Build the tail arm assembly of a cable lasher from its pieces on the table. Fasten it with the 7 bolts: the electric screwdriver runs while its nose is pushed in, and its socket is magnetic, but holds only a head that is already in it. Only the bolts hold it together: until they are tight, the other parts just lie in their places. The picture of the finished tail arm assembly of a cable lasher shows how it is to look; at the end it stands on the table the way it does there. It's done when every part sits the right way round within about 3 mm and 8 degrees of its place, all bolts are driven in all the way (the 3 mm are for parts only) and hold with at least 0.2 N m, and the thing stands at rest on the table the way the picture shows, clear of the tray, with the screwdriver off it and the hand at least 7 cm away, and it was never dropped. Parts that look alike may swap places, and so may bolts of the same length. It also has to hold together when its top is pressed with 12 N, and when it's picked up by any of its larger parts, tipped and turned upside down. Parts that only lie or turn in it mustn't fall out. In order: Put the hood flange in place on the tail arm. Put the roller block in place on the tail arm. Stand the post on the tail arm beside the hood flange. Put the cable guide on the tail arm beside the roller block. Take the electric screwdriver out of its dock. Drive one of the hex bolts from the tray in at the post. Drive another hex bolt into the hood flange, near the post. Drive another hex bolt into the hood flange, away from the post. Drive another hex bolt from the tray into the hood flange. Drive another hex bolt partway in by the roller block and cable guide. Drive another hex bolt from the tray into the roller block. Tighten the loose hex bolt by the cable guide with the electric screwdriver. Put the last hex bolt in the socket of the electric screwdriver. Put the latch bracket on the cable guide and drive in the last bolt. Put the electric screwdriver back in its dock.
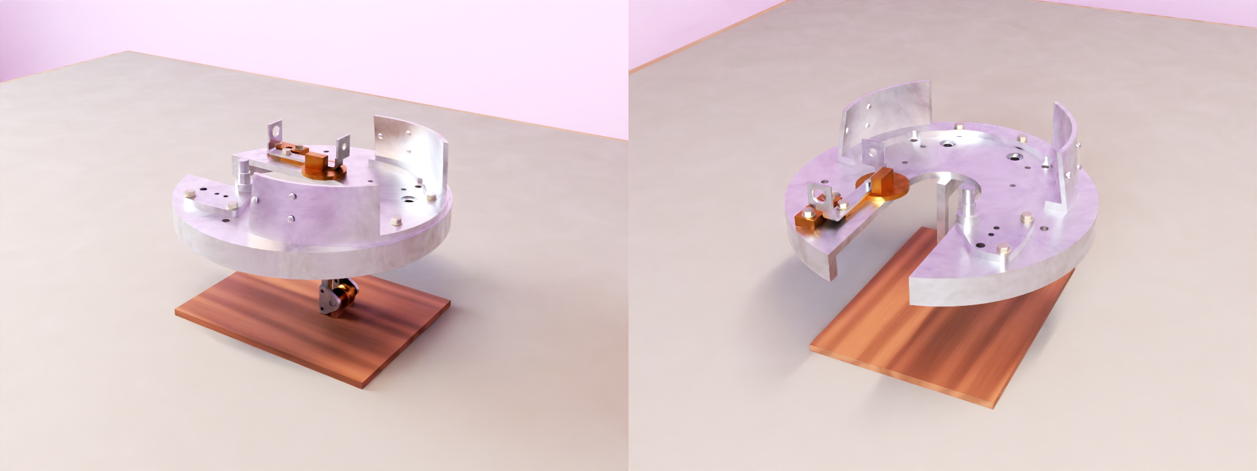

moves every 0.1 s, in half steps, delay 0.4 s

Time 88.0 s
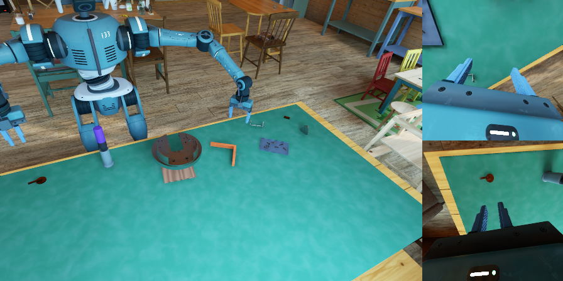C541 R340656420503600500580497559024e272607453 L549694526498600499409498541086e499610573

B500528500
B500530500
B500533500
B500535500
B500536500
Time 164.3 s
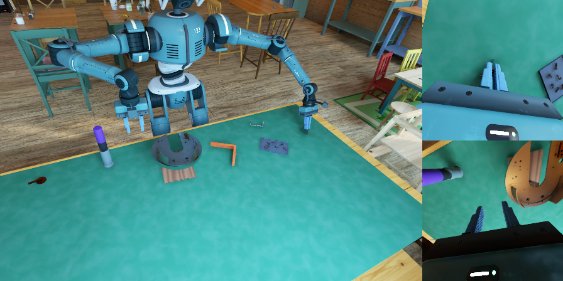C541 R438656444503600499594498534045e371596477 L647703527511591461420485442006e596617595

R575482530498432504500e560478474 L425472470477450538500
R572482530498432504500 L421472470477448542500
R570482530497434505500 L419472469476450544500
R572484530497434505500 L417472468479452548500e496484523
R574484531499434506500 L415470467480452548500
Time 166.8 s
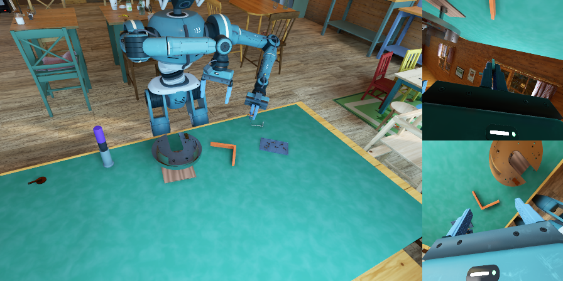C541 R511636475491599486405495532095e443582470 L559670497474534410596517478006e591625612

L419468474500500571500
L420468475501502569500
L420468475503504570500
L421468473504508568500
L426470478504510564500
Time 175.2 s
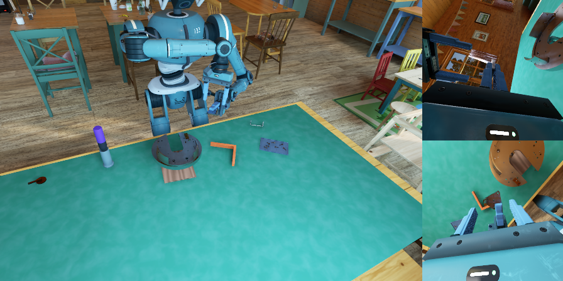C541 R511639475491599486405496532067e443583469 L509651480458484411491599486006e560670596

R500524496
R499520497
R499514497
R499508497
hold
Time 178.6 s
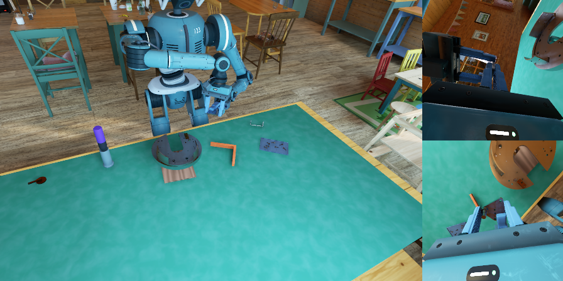C541 R511652473491599486405496532049e443590468 L509651480458484411491599486006e560670596

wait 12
L500500500500500500514
L500500500500500500508
hold
hold
hold
L500502504
L502504513
L510504524
L516504534
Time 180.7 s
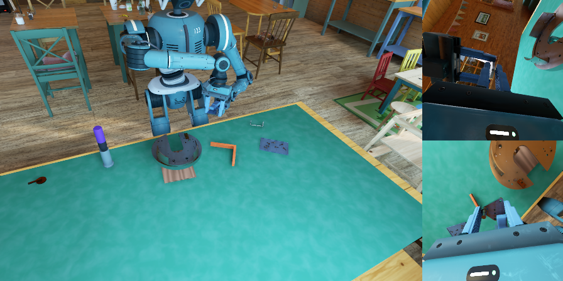C541 R511652473491599486405496532049e443590468 L509651480458484411491599486014e560670596

L519506545
L520508547
L517506539
L511504526
L505502512
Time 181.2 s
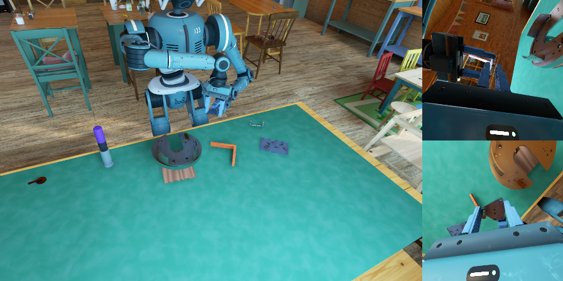C541 R511652473491599487405495532049e443590468 L512652486458484411491599487014e561669601

hold
L500500500
hold
hold
hold
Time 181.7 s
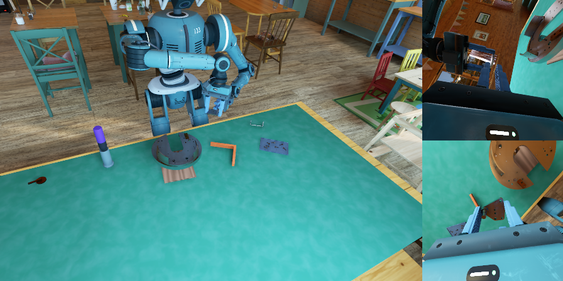C541 R511652473491599487405495532049e443590468 L515654493458484411491599486014e563665611

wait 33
R494500499501498498500 L504500502503500499500
R484504496501494498500 L512502502509500496500
R465512492503486499500 L530504507521500491500
R441524491505478503500 L551506514534500484500
R419532485508470502500 L567506519546500478500e598388504
R404538479509464500500 L580508521556500473500
R399542476509462500500 L586510522560500474500e592340486
R402544476509462500500 L590510522560498474500
R405542478509464500500 L589506526557498474500
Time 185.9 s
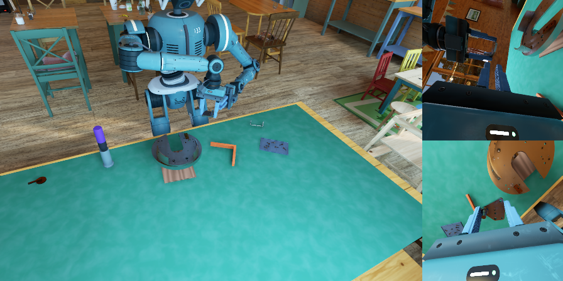C541 R504655471492599488403495523049e435591465 L521654495458500409498600501014e573656612

R404540479507462499500e399516513 L587504532558500473500
R406540480507462499500 L589504537560502474500e509478480
R414538482507466499500e413516525 L593502538562502475500
R430536487504472500500 L593500538565500474500
R455520491503482499500 L593494535564500471500
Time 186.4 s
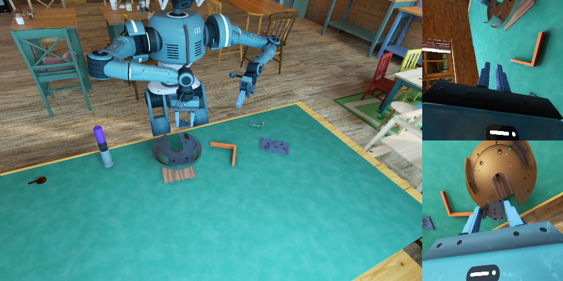C541 R479666465496600493401495489049e407598462 L543655501465554424520584551014e593621610

R476518498502490501500 L585498535561500472500
R492508498 L580498533555500475500e505500432
R498502499 L568498526546498479500
L546498516531498485500
L526500507516500491500
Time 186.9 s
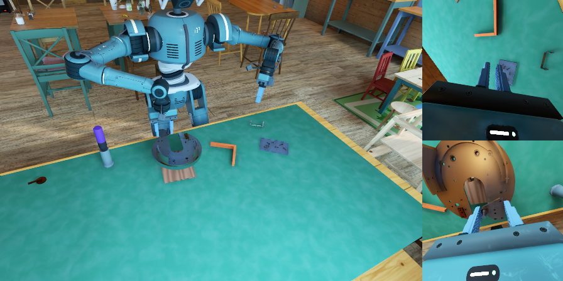C541 R459675460498600497408497462049e386602468 L567654511483593467535537586014e595619600

L511502501507500495500
hold
hold
hold
hold
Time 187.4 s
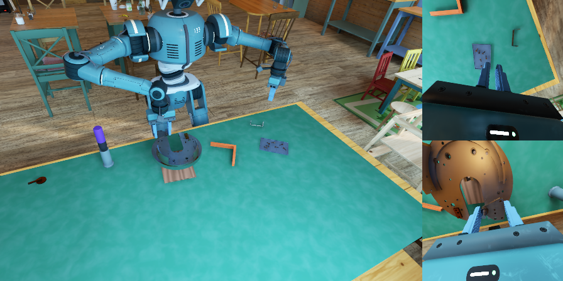C541 R458676460498600498408497460049e386602468 L582653517497600501538500592014e596619588

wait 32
R500504500
R499512502
R498524504502500501500
R496536503
R496542503
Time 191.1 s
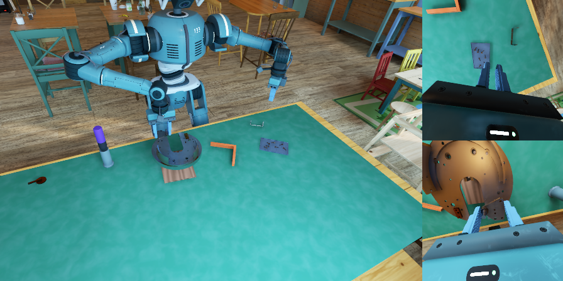C541 R458676460498600498408497460049e386602468 L582653517498600502538499592014e596619587

R496538503
R499528502501500498500
R500518500
R500510500
hold
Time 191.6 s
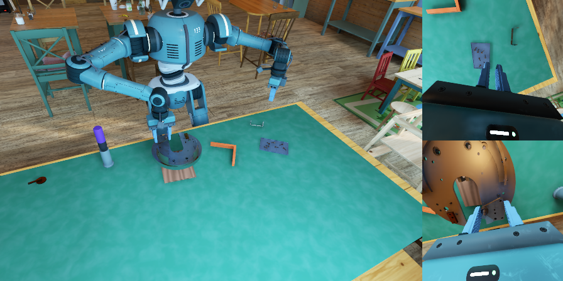C541 R457684461497600498408497460049e386606468 L582653517498600502538499592014e596619587

hold
hold
hold
hold
hold
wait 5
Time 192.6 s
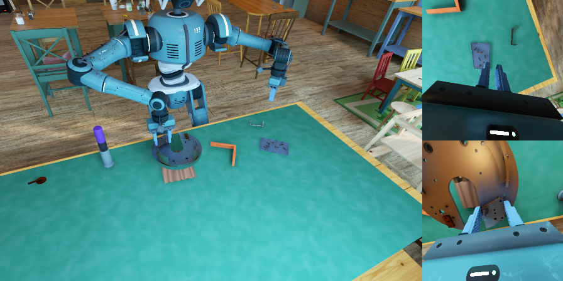C541 R457688461498600499408498460049e387608468 L582653517498600502538499592014e596619587

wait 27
R501502498
R501506498
R500508500
R500508500
R500506500
R500504500
hold
R500504500500500500500
hold
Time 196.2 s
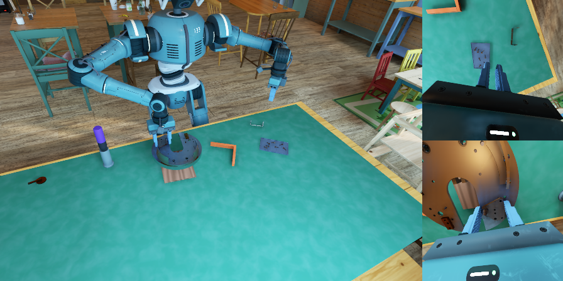C541 R457689461498600499408497460049e387608468 L582653517498600502538499592014e596619587

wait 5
Re492532507
hold
hold
R500504500
hold
hold
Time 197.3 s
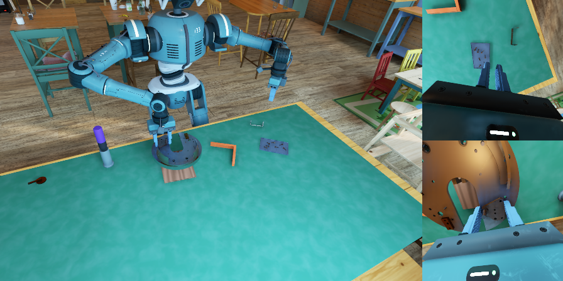C541 R457689461497600499408497460049e387610468 L582653517498600502538499592014e596619587

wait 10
R504500500
hold
R503502499
R500504500
R500504500
R502506501
hold
hold
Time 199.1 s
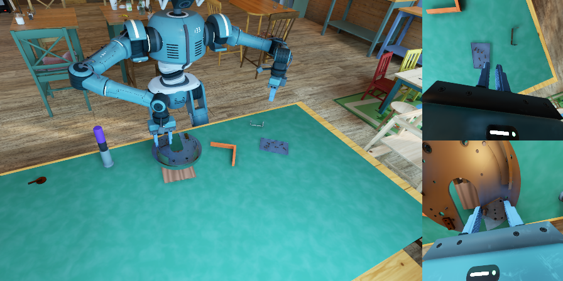C541 R458690461497600499408497460049e387612468 L582653517498600502538499592014e596619587

R500504500
hold
hold
hold
R502502501
hold
hold
hold
Re493538508
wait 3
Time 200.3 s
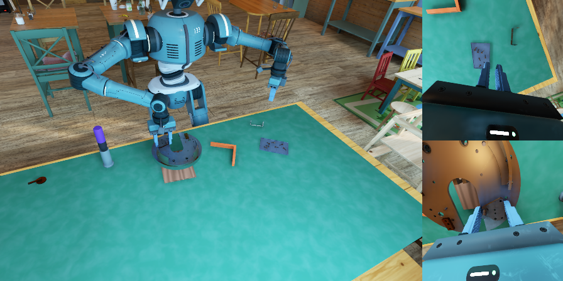C541 R458690461497600499408497460049e387612468 L582653517498600502538499592014e596619587

hold
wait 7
R500502500500500500514
R500502500500500500509
hold
hold
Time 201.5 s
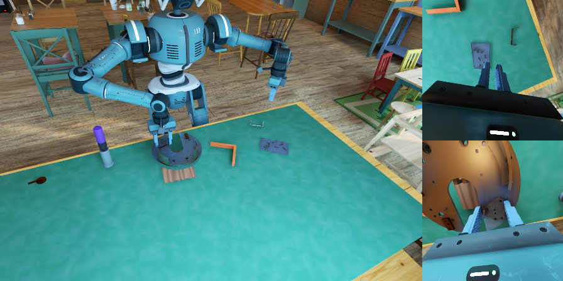C541 R458690461497600499408497460049e386617469 L582653517498600502538499592014e596620587

R500502500
R499500502
R499494502
R499482502
R502470501
R502458501
R503452499
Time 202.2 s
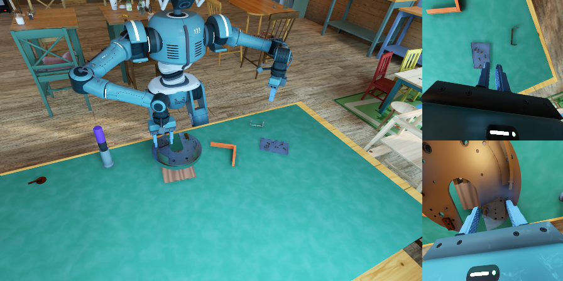C541 R458690461497600499408497460058e386617469 L582653517498600502538499592014e596620587

R502456501
R502468501
R500482500
hold
hold
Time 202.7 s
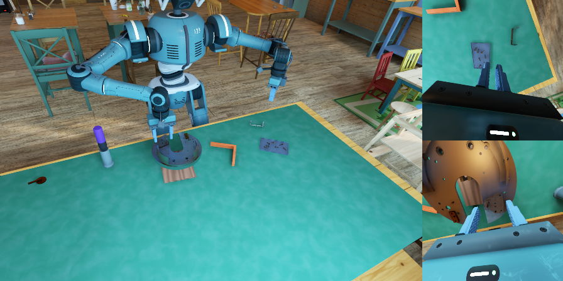C541 R458681461497600499408497460058e385614469 L582653517498600502538499592014e596620587

hold
hold
hold
R500500500
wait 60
R500500500500500500517
R498496499500502500500
R493490496500508500500
R481482489500520500500
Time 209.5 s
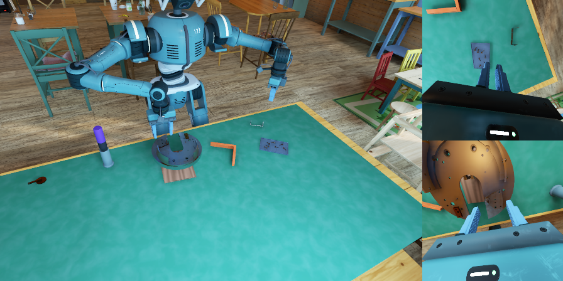C541 R458677461497600499408497460058e385612469 L582653517498600502538499592014e596620587

R464478483500534500500
R450476475500548500500
R437478470501560498500
R430480469501568498500
R430480470500570500500
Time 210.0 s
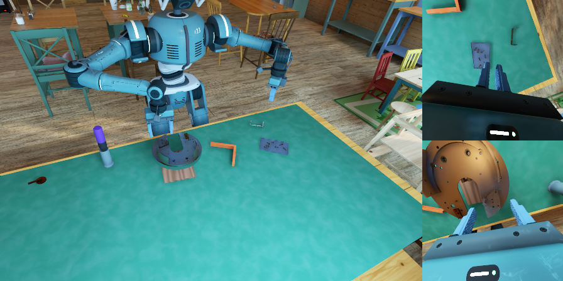C541 R455674460497600499405497470075e383611470 L582653517498600502538499592014e596620587

R430482469502568501500e457484533
R430482466500568500500
R432482465500568500500
R435482469500568500500
R438480468500568500500
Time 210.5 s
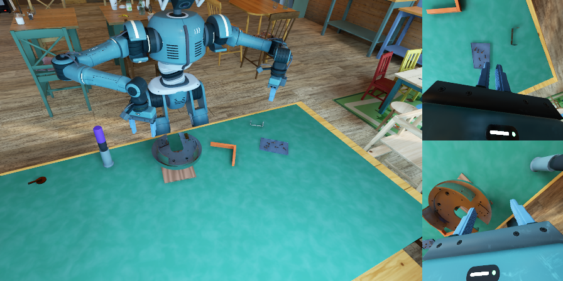C541 R438669453498600501404498527075e370609478 L582653517498600502538499592014e596620587

R435480464500568500500
R435478464500566500500
R433478468500566500500
R432480470500568500500
R432484470500568500500
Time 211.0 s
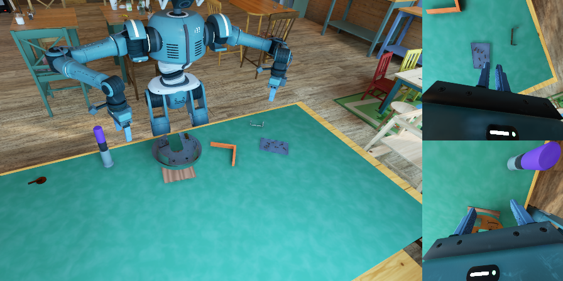C541 R421664445500600502438498578075e360606486 L582653517498600502538499592014e596619587

R433490468502568501500
R433496468502568501500
R436506467500564500500
R438520471499560502500
R443540475499556502500
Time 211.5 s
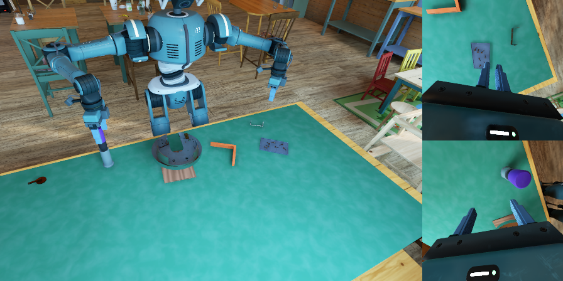C541 R404659436502600502496498600075e355605492 L582653517498600502538499592014e596619587

R452560480499552502500
R458574481500546500500
R462584482500540500500
R463590480500536500500
R464592483499532502500
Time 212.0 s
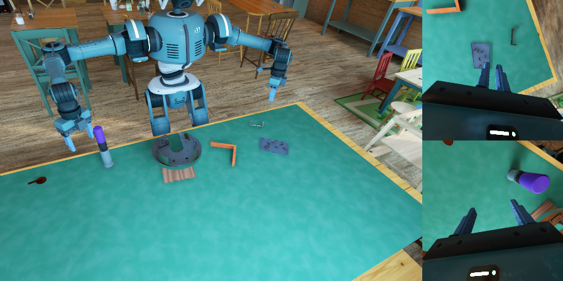C541 R388664429502600502550497587075e354605494 L582653517498600502538499592014e596619587

R467588486497528501500e514512483
R472580489498524499500
R480562491498516499500
R489542496500510500500
R495520497499506502500
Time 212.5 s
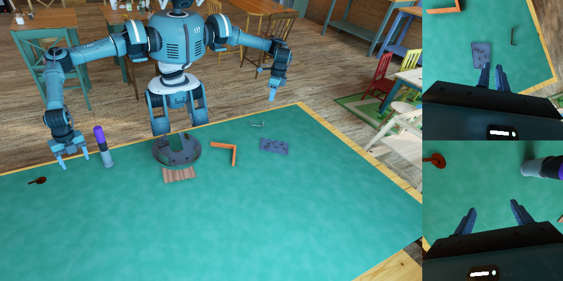C541 R379687424502600501576497564075e356609491 L582653517498600502538499592014e596619587

hold
hold
hold
hold
B499499500
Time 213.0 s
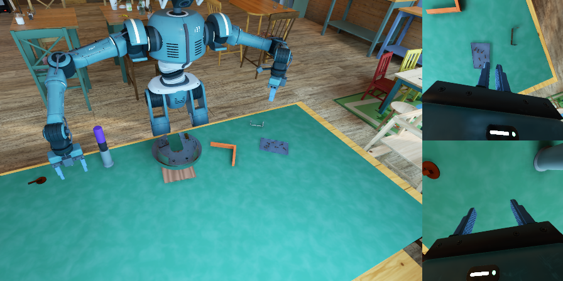C541 R375699422503600500584498555075e359612488 L582653517498600502538499592014e596618587

B497495500
B493489500
B489481499
B486475499
B483471499
B481468500
B480465499
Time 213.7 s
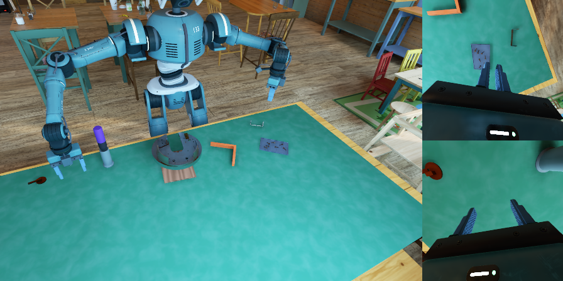C541 R373699422502600500584498555075e357612488 L580653517498600502538499592014e593618588

B480465499
R498502499 B480466499
B481469500
B483472499
B486477499
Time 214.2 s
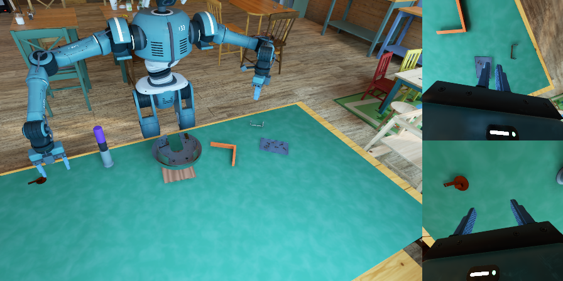C541 R354699424502600500584498555075e339612490 L561653518498600502538499592014e575618589

B490482499
B494489500
hold
hold
hold
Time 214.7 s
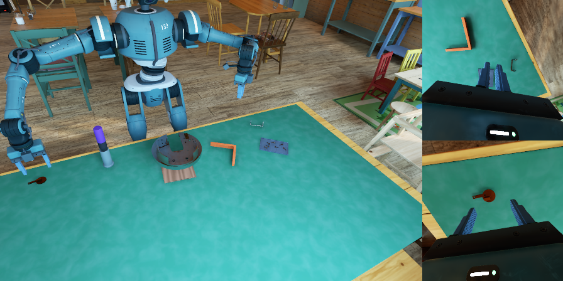C541 R335699426503600500584498554075e320612492 L542653519499600502539499592014e557618590

hold
hold
hold
hold
hold
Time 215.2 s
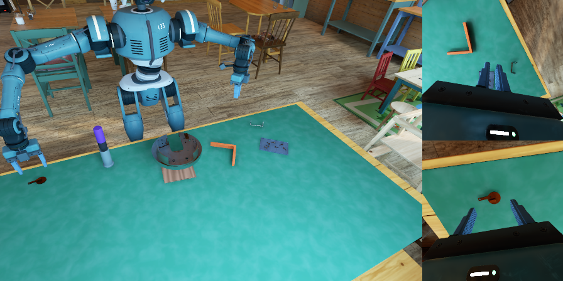C541 R332699426502600500584498554075e317612492 L540653519498600502539499592014e554618590

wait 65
R501504498500500500460
R504514497500500500460
R505528496500500500460
R505542491
R505548491
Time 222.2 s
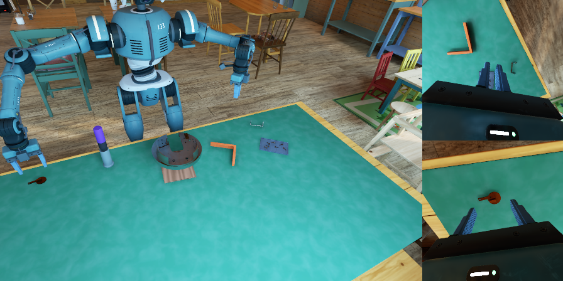C541 R332699426502600500584498554074e317612492 L540653519498600502539499592014e554618590

R503546495
R500540500
R502532501
R500524500
R501516498
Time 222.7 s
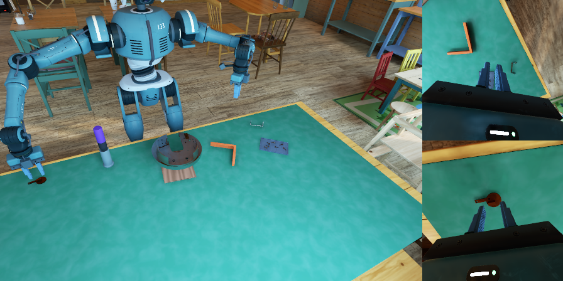C541 R333708424502600500584498554029e321616489 L540653519498600502539499592014e554618590

R499508497
hold
hold
hold
hold
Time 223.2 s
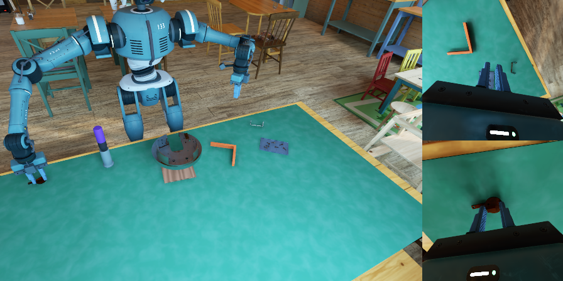C541 R333715424502600500584498554029e324620487 L540653519498600502539499592014e554618590

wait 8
R498500499500500500471
R497500496
hold
hold
hold
hold
hold
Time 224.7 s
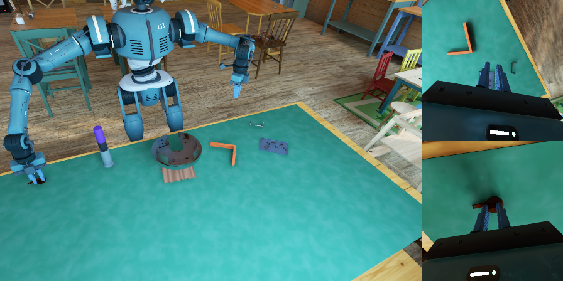C541 R333715423502600500584498554017e324620486 L540653519498600502539499592014e554618590

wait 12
R500494500
R502484501
R504470502500502500500
R511456504501506498500
R526440507501510498500
R540432510500516500500
R553426515500520500500
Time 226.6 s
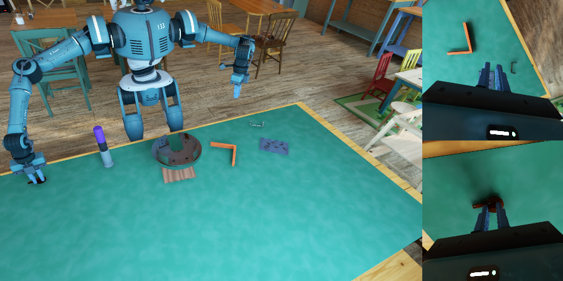C541 R333714423502600500584498555017e324620487 L540653519498600502539499592014e554618590

R561426518500522500500
R566426518502522501500
R569428515503524499500
R571430516501524498500
R570430518500524500500
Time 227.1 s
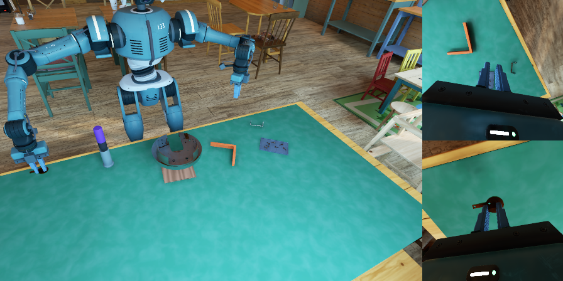C541 R341698426503600499589498545017e318613490 L540653519498600502539499592014e554618590

R566428518500522500500
R566428518501522498500
R565428515503524499500e517484482
R564428512502524501500 Le500500500
R567438514500524500500e525486475
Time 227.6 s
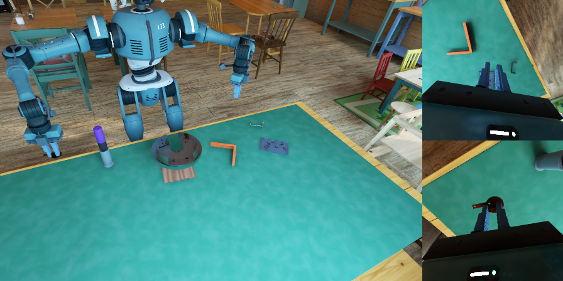C541 R359679430503600499597498525017e317609491 L540653519498600502539499592014e554618590

R572452519500526500500 Le501506498
R581468524500530500500e533490468
R587488529502532501500
R594492529501532498500
R596502530501534498500
